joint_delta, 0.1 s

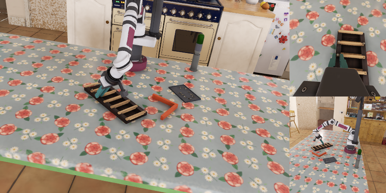R joints -4 63 68 -51 89 120, 425 -68 33, -35 -44 -83, -77 64 -1, 12. Camera 1395 191 644, -86 -6 -51, -13 98 12

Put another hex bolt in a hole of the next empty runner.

R500495503500501499500
